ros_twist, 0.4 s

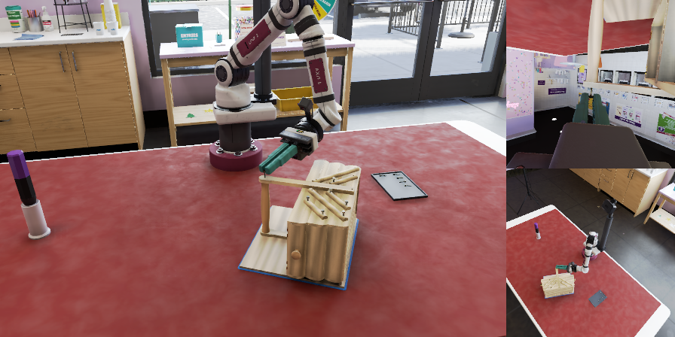R 421 13 174, 62 -76 -20, 78 62 2, 6. Camera 1202 -152 570, -88 15 -45, 18 98 -2

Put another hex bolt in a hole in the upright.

twist: {linear: {x: 0.000, y: 0.000, z: -0.011}, angular: {x: 0.00, y: 0.00, z: 0.00}}
gripper: {position: 0.000}
